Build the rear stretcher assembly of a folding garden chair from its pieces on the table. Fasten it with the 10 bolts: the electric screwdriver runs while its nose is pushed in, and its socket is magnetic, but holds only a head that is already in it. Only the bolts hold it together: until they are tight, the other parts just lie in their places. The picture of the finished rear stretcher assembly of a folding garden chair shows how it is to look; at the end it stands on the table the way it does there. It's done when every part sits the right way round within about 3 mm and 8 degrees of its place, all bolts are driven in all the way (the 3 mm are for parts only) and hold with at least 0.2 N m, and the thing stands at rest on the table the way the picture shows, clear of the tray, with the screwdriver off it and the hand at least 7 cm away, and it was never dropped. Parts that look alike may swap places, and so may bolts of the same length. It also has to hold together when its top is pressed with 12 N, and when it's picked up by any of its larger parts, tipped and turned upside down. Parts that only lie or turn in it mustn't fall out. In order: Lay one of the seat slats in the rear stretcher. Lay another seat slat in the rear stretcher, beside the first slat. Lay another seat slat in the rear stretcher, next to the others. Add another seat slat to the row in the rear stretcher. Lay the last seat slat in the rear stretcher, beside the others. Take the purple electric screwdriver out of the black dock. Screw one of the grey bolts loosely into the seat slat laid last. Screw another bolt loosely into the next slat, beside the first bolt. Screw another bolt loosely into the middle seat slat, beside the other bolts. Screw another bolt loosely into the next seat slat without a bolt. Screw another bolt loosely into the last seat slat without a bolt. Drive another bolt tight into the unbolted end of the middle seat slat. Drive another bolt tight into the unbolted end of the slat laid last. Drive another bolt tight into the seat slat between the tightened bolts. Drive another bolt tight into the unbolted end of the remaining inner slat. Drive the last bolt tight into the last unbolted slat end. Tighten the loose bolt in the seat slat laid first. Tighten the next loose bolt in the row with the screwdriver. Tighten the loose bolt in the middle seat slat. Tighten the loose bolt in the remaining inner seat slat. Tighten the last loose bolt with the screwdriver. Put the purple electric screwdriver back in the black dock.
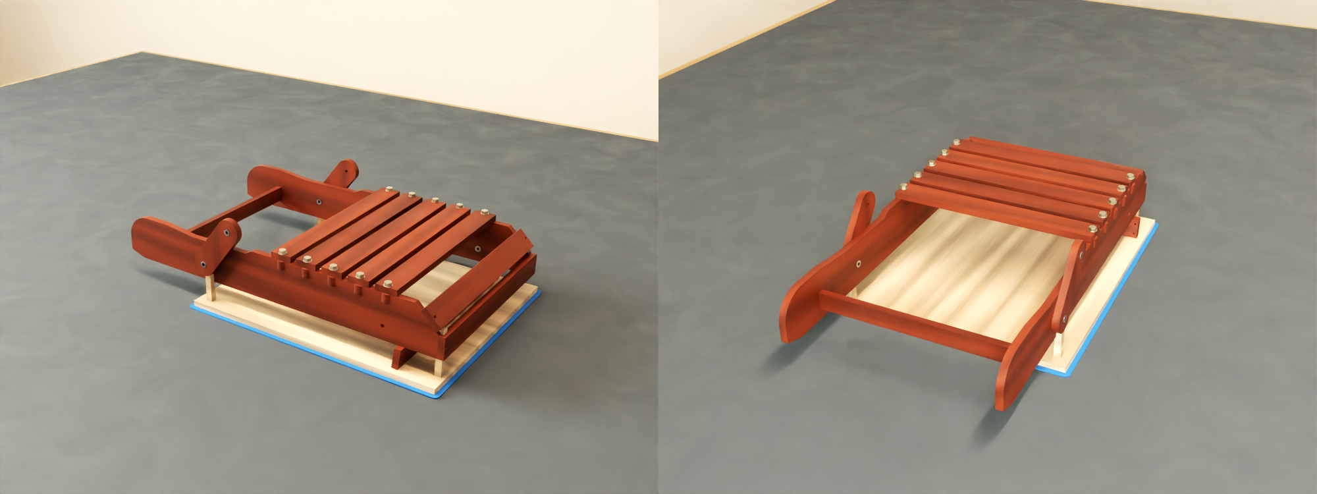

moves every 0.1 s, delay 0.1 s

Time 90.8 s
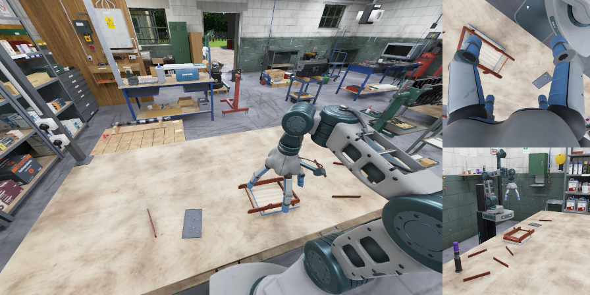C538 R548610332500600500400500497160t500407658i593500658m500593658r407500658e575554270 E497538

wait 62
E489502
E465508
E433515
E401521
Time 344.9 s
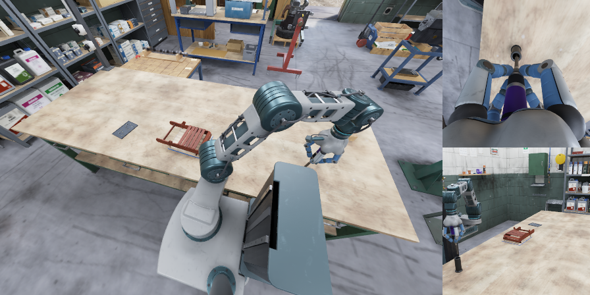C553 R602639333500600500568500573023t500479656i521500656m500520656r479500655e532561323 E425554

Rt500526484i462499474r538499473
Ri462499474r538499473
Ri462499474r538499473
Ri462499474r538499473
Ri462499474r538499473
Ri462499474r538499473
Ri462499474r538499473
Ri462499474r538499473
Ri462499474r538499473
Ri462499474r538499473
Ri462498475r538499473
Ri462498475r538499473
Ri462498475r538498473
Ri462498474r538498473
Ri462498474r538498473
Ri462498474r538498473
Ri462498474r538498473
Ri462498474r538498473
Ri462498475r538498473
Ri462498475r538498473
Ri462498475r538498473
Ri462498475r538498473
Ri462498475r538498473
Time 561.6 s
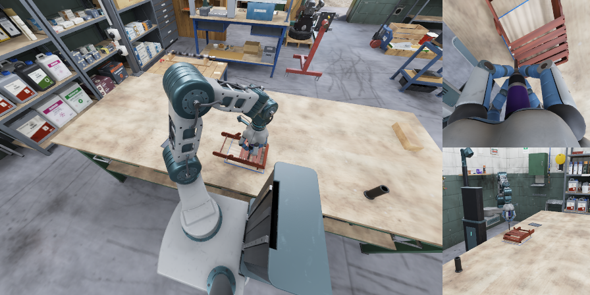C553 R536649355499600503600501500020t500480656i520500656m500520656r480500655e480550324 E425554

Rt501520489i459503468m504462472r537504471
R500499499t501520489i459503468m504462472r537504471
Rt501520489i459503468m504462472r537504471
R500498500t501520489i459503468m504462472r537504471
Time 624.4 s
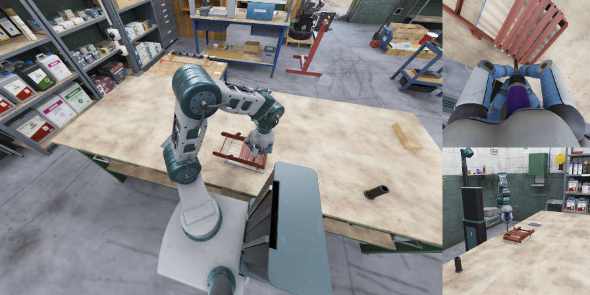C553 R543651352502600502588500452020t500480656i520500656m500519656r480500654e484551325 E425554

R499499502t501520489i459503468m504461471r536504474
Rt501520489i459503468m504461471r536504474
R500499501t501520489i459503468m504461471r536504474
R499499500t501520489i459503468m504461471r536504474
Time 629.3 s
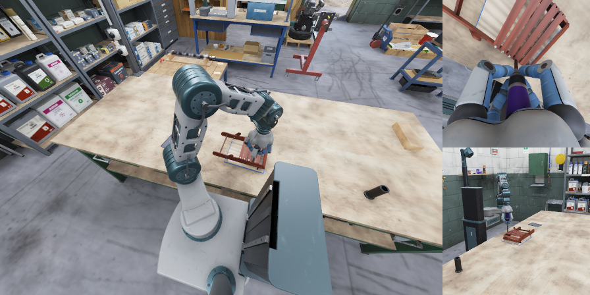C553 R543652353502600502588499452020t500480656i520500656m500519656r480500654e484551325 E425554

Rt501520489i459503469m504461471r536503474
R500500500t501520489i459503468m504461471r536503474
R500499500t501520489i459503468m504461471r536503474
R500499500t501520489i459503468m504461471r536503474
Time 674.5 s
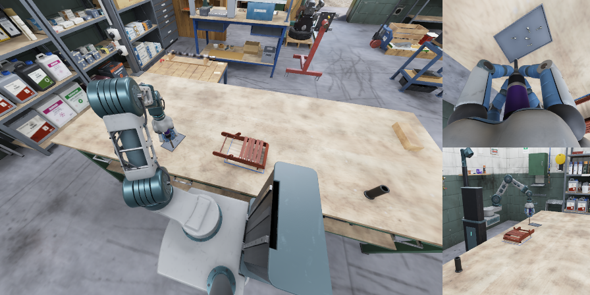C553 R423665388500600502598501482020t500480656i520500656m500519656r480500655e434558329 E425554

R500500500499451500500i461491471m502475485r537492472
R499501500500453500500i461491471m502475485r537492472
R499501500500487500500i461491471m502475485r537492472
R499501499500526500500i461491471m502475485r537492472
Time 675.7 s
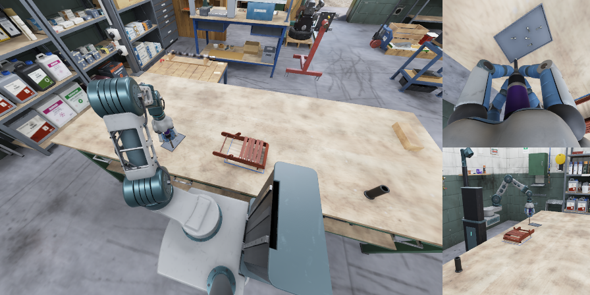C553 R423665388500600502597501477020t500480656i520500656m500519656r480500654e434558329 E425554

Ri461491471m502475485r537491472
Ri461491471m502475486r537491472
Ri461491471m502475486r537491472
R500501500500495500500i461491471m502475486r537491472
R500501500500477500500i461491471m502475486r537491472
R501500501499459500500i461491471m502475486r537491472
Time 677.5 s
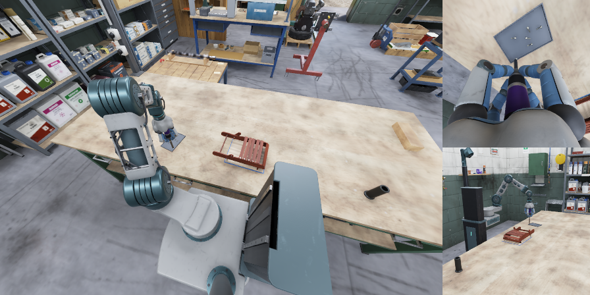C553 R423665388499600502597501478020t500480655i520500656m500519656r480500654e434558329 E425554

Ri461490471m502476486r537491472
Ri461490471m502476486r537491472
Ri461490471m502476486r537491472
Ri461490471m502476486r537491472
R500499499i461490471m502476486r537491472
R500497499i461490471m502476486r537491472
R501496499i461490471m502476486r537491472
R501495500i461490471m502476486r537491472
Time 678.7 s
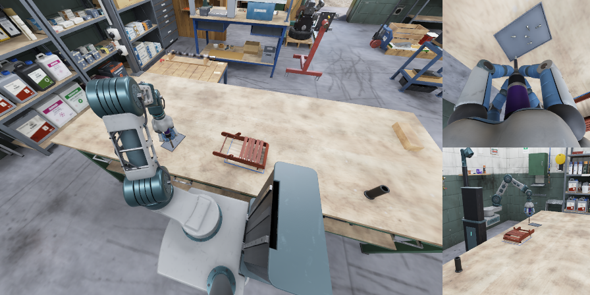C553 R424663387500600501597501478020t500480656i520500656m500519656r480500654e435557328 E425554

R503498498i461490471m502476486r537490472
Ri462490471m502476486r537490472
Rt500527483i462490471m502476486r537490471
Ri462490471m502476486r537490471
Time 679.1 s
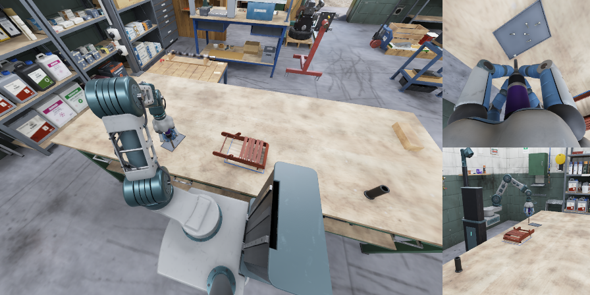C553 R425663386499600501597501478020t500480656i520500656m500519656r480500654e435556327 E425554

Rt500526484i462490471m502476486r537490472
Ri462490471m502476486r537490472
Ri462490471m502476486r537490472
Ri462490471m502476486r537490472
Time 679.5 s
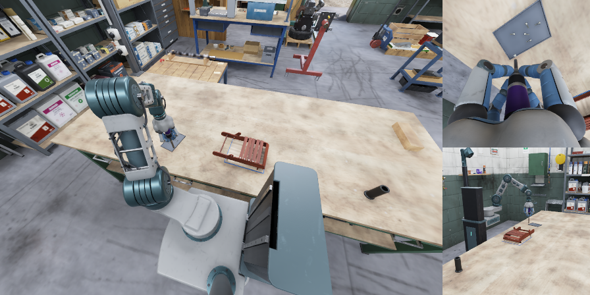C553 R425663386500600501597501478020t500480655i520500656m500519656r480500654e435556327 E425554

Ri462489471m502476486r537490471
Ri462489471m502476486r537490471
Ri462489471m502476486r537490472
Ri462489471m502476486r537490472
Ri462489471m502476486r537490472
Ri462489471m502476486r537490472
Ri462489471m502476486r537490472
Ri462489471m502476486r537490472
Ri462489471m502476486r537490472
Ri462489471m502476485r537490471
Ri462489471m502476485r537490471
Ri462489471m502476485r537490471
Ri462489471m502476486r537490472
Ri462489471m501476486r537490472
Ri462489471m501476486r537490472
Ri462489472m501476486r537490472
Ri462489472m501476486r537490472
Ri462489472m501476486r537490472
Ri462489471m501476486r537490472
Ri462489471m501476486r537490472
Ri462489472m501476486r537490472
Ri462489472m501476486r537490472
Ri462489472m501476486r537490472
Ri462489472m501476486r537490472
Ri462489472m501476486r537490472
Ri462489472m501476486r537490472
Ri462489472m501476486r537490472
Ri462489472m501476486r537490472
Ri462489472m501476486r537490472
Ri462489472m501476486r537490472
Ri462489472m501476486r537490472
Ri462489472m501476486r537490472
Ri462489472m501476486r537490472
R499500500i462489472m501476486r537490472
R496502502501500499500i462489472m501476486r537490472
R495503503501500498500i462489472m501476486r537490472
R496501503i462489472m501476486r537490472
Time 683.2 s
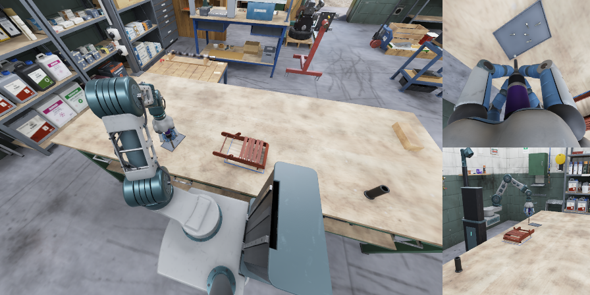C553 R424664387500600502597500478020t500480656i520500656m500519656r480500654e435557327 E425554

R497499504i462489472m501476486r537490472
R497499504i462489472m501476486r537490472
R497500503i462489472m501476486r537490472
R499500501i462489472m501476486r537490472
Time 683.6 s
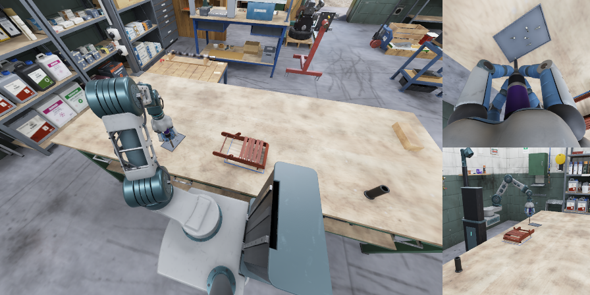C553 R423664388501600502597499477020t500480656i520500656m500519656r480500654e434558329 E425554

Ri462489472m501476486r537490472
Ri462489472m501476486r537490472
Ri462489472m501476486r537490472
Ri462489472m501476486r537490472
Ri462489472m501476486r537490472
Ri462489472m501476486r537490472
Ri462489472m501476486r537490472
Ri462489472m501476486r537490472
R500500500i462489472m501476486r537490472
R499500500i462489472m501476486r537490472
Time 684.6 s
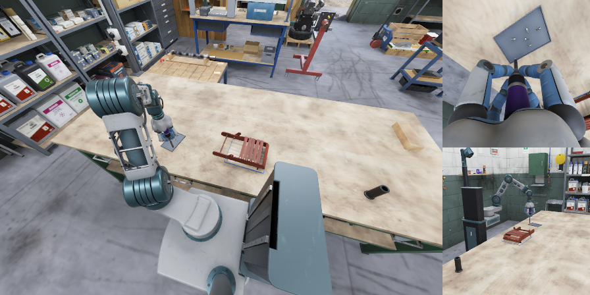C553 R423664388501600502597499477020t500480656i520500656m500519656r480500654e434558329 E425554

Ri462489472m501476486r537490472
Ri462489472m501476486r537490472
Ri462489472m501476486r537490472
Ri462489472m501476486r537490472
Ri462489472m501476486r537490472
Ri462489472m501476486r537490472
Ri462489472m501476486r537490472
Ri462489472m501476486r537490472
Ri462489472m501476486r537490472
Ri462489472m501476486r537490472
Ri462489472m501476486r537490472
Ri462489472m501476486r537490472
Ri462489472m501476486r537490472
Ri462489472m501476486r537490472
Ri462489472m501476485r537490472
Ri462489472m501476485r537490472
Ri462489472m501476485r537490472
Ri462489472m501476485r537490472
Rt500527483i462489472m501476485r537490472
Ri462489472m501476485r537490472
Rt500526484i462489472m501476486r537490472
Ri462489472m501476486r537490472
Ri462489472m501476486r537490472
Rt500527483i462489472m501476485r537490472
Ri462489472m501476485r537490472
Rt500526484i462489472m501476486r537490472
Ri462489472m501476485r537490472
Ri462489472m501476486r537490472
Rt500527483i462489472m501476485r537490472
Ri462489472m501476485r537490472
Rt500526484i462489472m501476486r537490472
Ri462489472m501476485r537490472
Ri462489472m501476485r537490472
Rt500527483i462489472m501476485r537490472
Ri462489472m501476485r537490472
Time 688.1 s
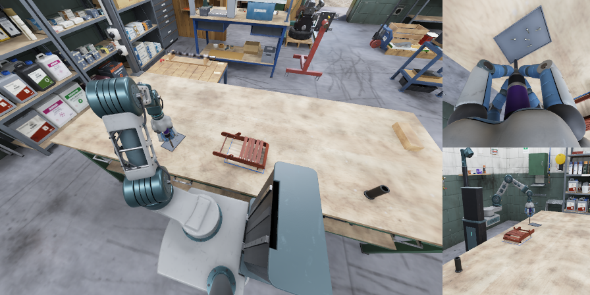C553 R422665389501600502597499477020t500480655i520500656m500519656r480500654e433558329 E425554

Rt500526483i462489472m501476485r537490472
Rt500526484i462489472m501475485r537490472
Ri462489472m501475485r537490472
Ri462489472m501475485r537490472
Ri462489472m501475485r537490472
Ri462489472m501475485r537490472
Ri462489472m501475485r537490472
Ri462489472m501475485r537490472
Ri462489472m501475485r537490472
Ri462489472m501475485r537490472
Ri462489472m501475485r537490472
Ri462489472m501475485r537490472
Ri462489472m501475485r537490472
Ri462489472m501475485r537490472
Ri462489472m501475485r537490472
Ri462489472m501475485r537490472
Ri462489472m501475485r537490472
Ri462489472m501475485r537490472
Ri462489472m501475485r537490472
Ri462489472m501475485r537490472
Ri462489472m501475485r537490472
Ri462489472m501475485r537490472
Ri462489472m501475485r537490472
Ri462489472m501475485r537490472
Ri462489472m501475485r537490472
Ri462489472m501475485r537490472
Ri462489472m501475485r537490472
R501502499i462489472m501475485r537490472
R501504499500497500500i462489472m501475485r537490472
R500502500500479500500i462489472m501475485r537490472
R499500500500459500500t500525485i462489472m501475485r537490472
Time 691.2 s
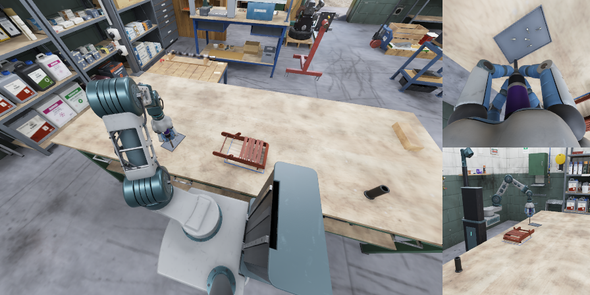C553 R422665388501600502598499479020t500480655i520500656m500519656r480500654e433558329 E425554

R500500500499450500500i462489472m501475485r537490472
R500500500499455500500t500526484i462489472m501475485r537490472
R500500500500491501500i462489472m501475485r537490472
R500500500500529500500i462489472m501475485r537490472
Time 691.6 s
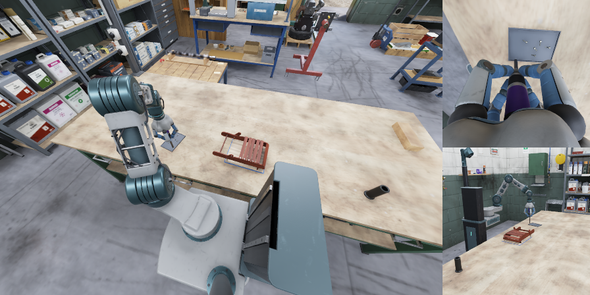C553 R422665388500600502591499541020t500480655i520500656m500519656r480500654e435557330 E425554

R500500500500548500500i462489472m501475485r537490472
R500501500500548500500i462489472m501475485r537490472
R500501500500531500500i462489472m501475485r537490472
Ri462489472m501475485r537490472
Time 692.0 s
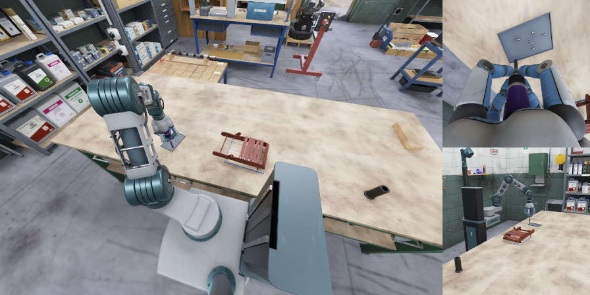C553 R422665388501600502599500487020t500480655i520500656m500519656r480500654e434558330 E425554

R500500500i462489472m501475485r537490472
Ri462489472m501475485r537490472
Ri462489472m501475485r537490472
Ri462489472m501475485r537490472
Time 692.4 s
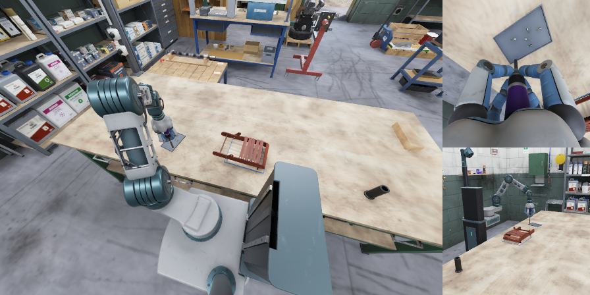C553 R422666388501600502597500477020t500480655i520500656m500519656r480500654e434558330 E425554

Ri462489472m501475485r537490472
Ri462489472m501475485r537490472
Ri462489472m501475485r537490472
Ri462489472m501475485r537490472
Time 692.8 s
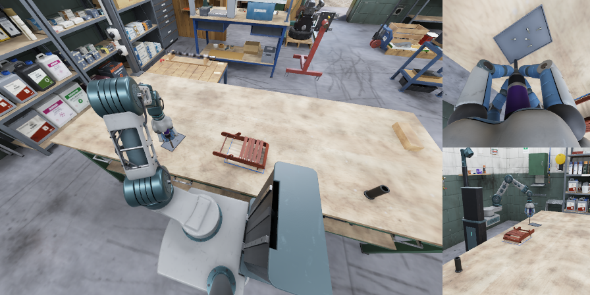C553 R422666388501600502597500478020t500480655i520500656m500519656r480500654e434558330 E425554

R500499500i462489472m501475485r537490472
R500495500i462489472m501475485r537490472
R500489500i462489472m501475485r537490472
R500483500501501500500i462489472m501475485r537490472
R500478500501503500500i462489472m501475485r537490472
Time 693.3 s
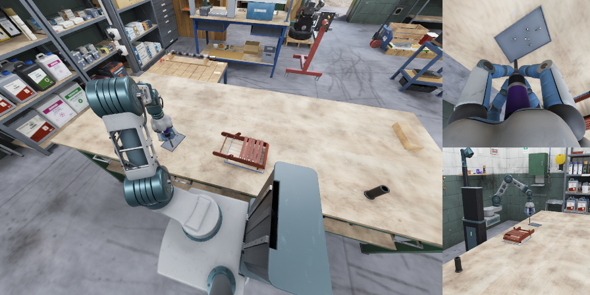C553 R422663388501600502597500477020t500480655i520500656m500519656r480500654e434558329 E425554

R501472499500505500500i462489472r537490472
R503468500500507500500i462489472r537490472
R507467499500508500500i462489472r537490472
R512469498499508500500i462489472r537490472
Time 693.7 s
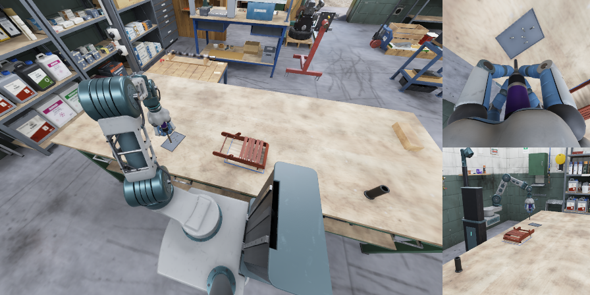C553 R423651388501600503595500470020t500480655i520500656m500519656r480500654e435554323 E425554

R518475498499509500500i462489472r537490472
R525482498500510500500i462489472r537490472
R532488497500511499500i462489472r537490472
R539493496500512499500i462489472r537490472
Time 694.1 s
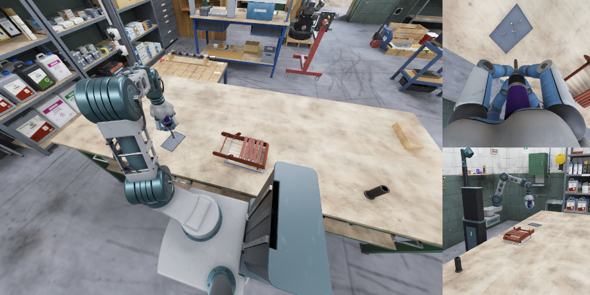C553 R432641387501600502590500456020t500480655i520500656m500519656r480500654e438552319 E425554

R545497495500513500500i462489472r537490472
R549499494500513500500i462489472r537490472
R549499493500513500500i462489472r537490472
R549499493500513500500i462489472r537490472
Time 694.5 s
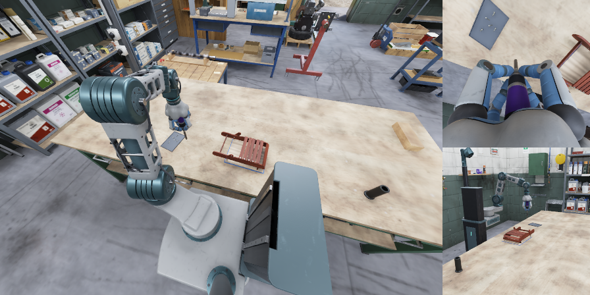C553 R451640384502600502580500440020t500480655i520500656m500519656r480500654e444550316 E425554

R551499493499514500500i462489472r537490472
R553498492499514499500i462489472r537490472
R552499489500514499500i462489472r537490472
R550499486500514500500i462489472r537490472
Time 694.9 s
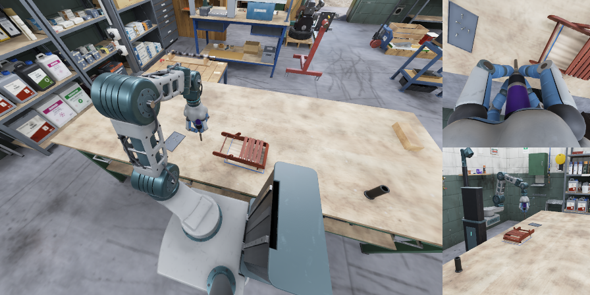C553 R473640381502600501566500425020t500480655i520500656m500519656r480500654e449549316 E425554

R550498486500514500500i462489472r537490472
R550499485500514500500i463489472r537490472
R549499483500513499500i463489472r537490472
R548499481500513499500i462489472r537490472
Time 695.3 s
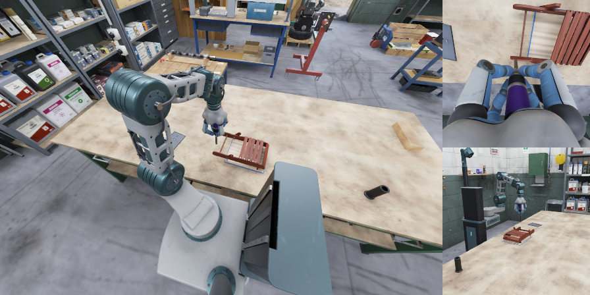C553 R495640374502600501549500413020t500480655i520500656m500519656r480500654e455549317 E425554

R547499481500513500500i462489472r537490472
R548500480500513500500i463489472r537490472
R547500479499512499500i463489472r537490472
R546499478499512499500i463489472r537490472
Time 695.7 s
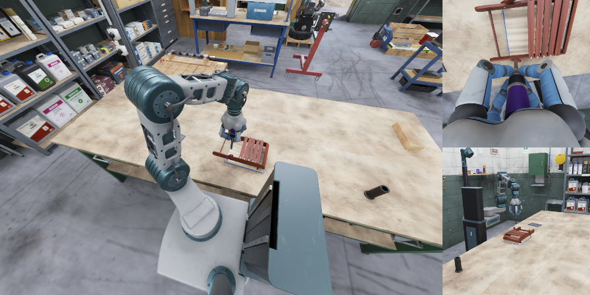C553 R516640365502600501531500405020t500480655i520500656m500519656r480500654e463549319 E425554

R545498478500511500500i463489472r537490472
R543499478500510500500i463489472r537490472
R539500480500510500500i463489472r537490472
R535500483500509499500i463489472r537490472
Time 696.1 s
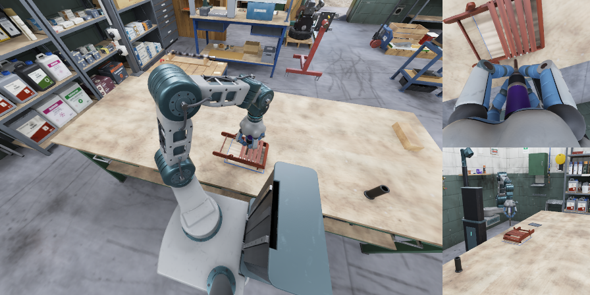C553 R534640356502600500516500401020t500480655i520500656m500519656r480500654e472550322 E425554

R530502486500508499500i463489472r537490472
R524505489500506499500i463489472r537490472
R517509493500504500500i463489472r537490472
R510511496500503500500i463489472r537490472
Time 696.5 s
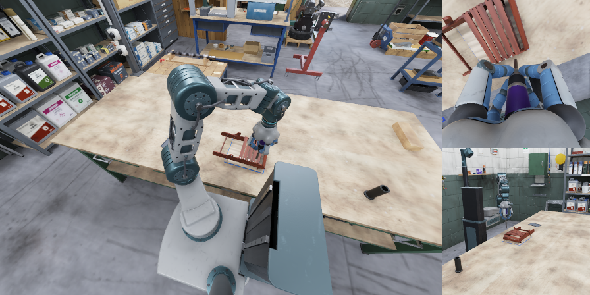C553 R546642350503600500505500400020t500480655i520500656m500519656r480500654e481551324 E425554

R504511498i463489472r537490472
R500508499i463489472m500474484r537490472
R499504500i463489472r537490472
Ri463489472r537490472
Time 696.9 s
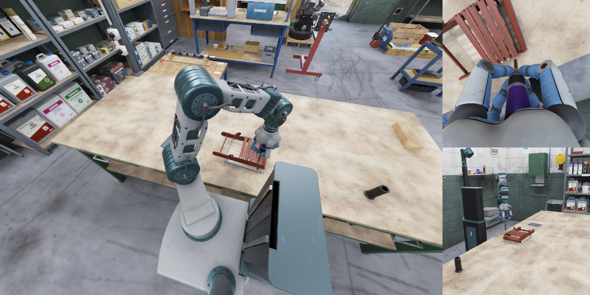C553 R548646349502600500503500400020t500480655i520500656m500519656r480500654e485552325 E425554

Ri463489472r537490472
Ri463489472r537490472
Ri463489472r537490472
Ri463489472r537490472
Ri463489472r537490472
Ri463489472r537490472
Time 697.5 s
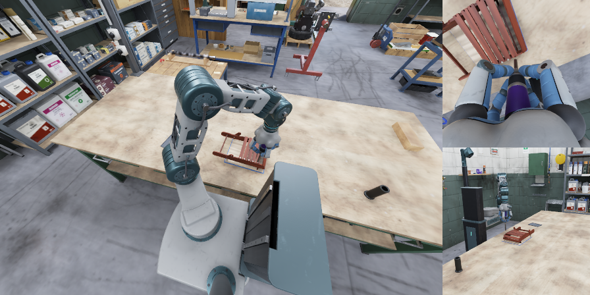C553 R548646349503600500503500400020t500480655i520500656m500519656r480500654e485552325 E425554

Ri463489472r537490472
Ri463489472r537490472
Ri463489472r537490472
Ri463489472r537490472
Ri463489472r537490472
Ri463489472r537490472
Ri463489472r537490472
Ri463489472r537490472
Ri463489472r537490472
Ri463489472r537490472
Ri463489472r537490472
Ri463489472r537490472
Ri463489472r537490472
Ri463489472r537490472
Ri463489472r537490472
Ri463489472r537490472
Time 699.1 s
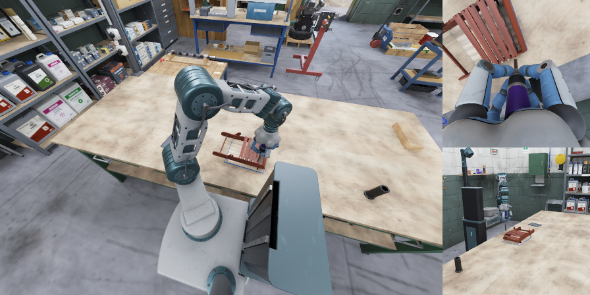C553 R548646349503600500503500400020t500480655i520500656m500519656r480500654e485552325 E425554

Ri463489472r537490472
Ri463489472r537490472
Ri463489472r537490472
Ri463489472r537490472
Ri463489472r537490472
Ri463489473r537490473
Ri463489473r537490473
Ri463489473r537490473
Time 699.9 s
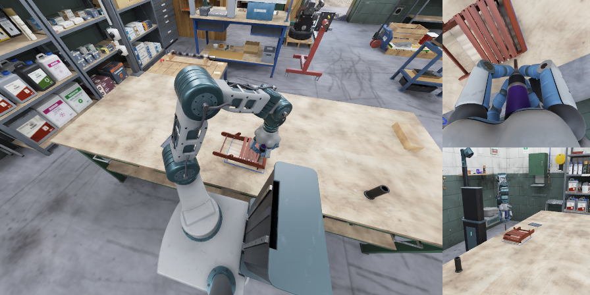C553 R548646349503600500503500400020t500480655i520500656m500519656r480500654e485552325 E425554

Ri463489472r537490472
Ri463489472r537490472
Ri463489472r537490472
Ri463489472r537490472
Ri463489472r537490472
R500500501i463489472r537490472
R502503503i463489472r537490472
R503505505499500500500i463489472r537490472
R502504504i463489472r537490472
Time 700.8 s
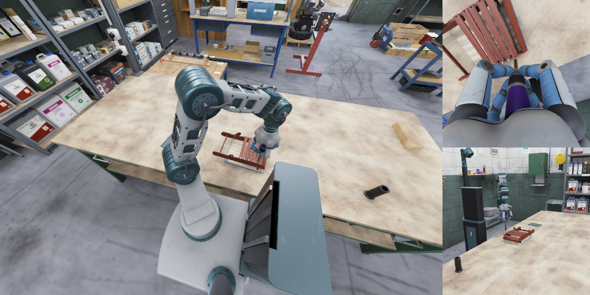C553 R548647350503600500503500400020t500480655i520500656m500519656r480500654e486552325 E425554

R500502501i463489472r537490472
Ri463489472r537490472
R500500500i463489472r537490472
Ri463489472r537490472
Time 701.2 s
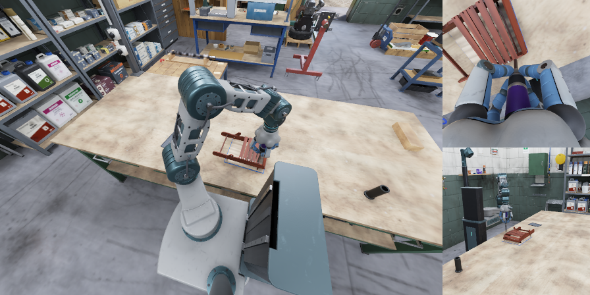C553 R549649351502600499503499400020t500480655i520500656m500519656r480500654e487553326 E425554

R500499500i463489472r537490472
Ri463489472r537490472
Ri463489472r537490472
Ri463489472r537490472
R500500500i463489472r537490472
R500502500i463489472r537490472e499504499
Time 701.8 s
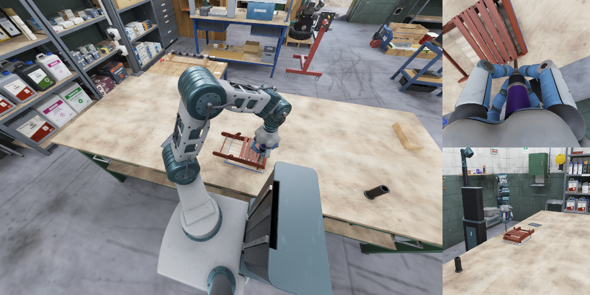C553 R549649351502600499503499400020t500480655i520500656m500519656r480500654e487553326 E425554

R500503500i463489472r537490472
Ri463489473r537490473
R500498500i463489472r537490472
Ri463489472r537490472
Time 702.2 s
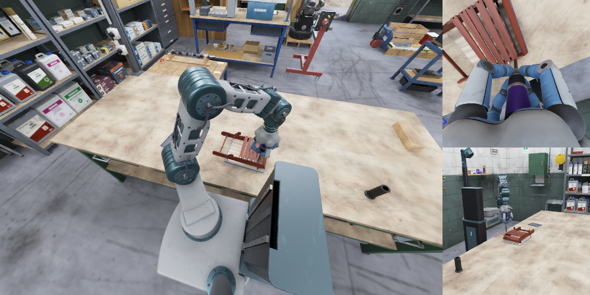C553 R549649351502600499503499400020t500480655i520500656m500519656r480500654e487553326 E425554

Ri463489472r537490472
Ri463489472m500474483r537490472
Ri463489472r537490472
Ri463489472r537490472
Ri463489472r537490472
Ri463489472r537490472
Ri463489472r537490472
Ri463489472r537490472
Ri463489472r537490472
Ri463489472r537490472
Ri463489472r537490472
Ri463489472r537490472
Ri463489472r537490472
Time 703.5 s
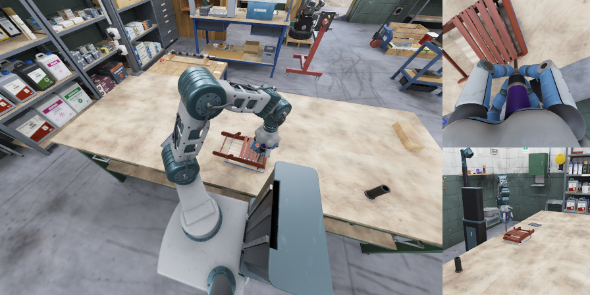C553 R549649351502600499503499400020t500480655i520500656m500519656r480500654e487553326 E425554

Ri463489472r537490472
Ri463489472r537490472
Ri463489472r537490472
Ri463489472r537490472
Ri463489472r537490472
Ri463489472r537490472
R500500500i463489472r537490472
Ri463489472r537490472
R500501500i463489472r537490472
R500501499i463489472r537490472
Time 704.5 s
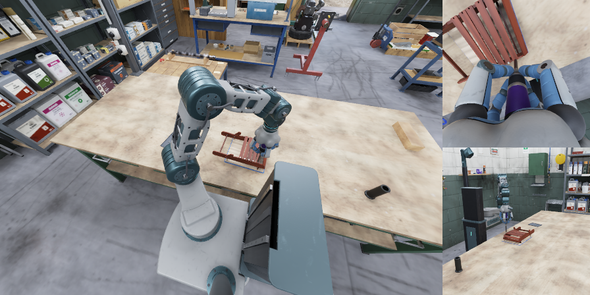C553 R549649351502600499503499400020t500480655i520500656m500519656r480500654e487553326 E425554

R500502499i463489472r537490472
R499502500i463489472r537490472
Ri463489472r537490472
Ri463489473r537490473
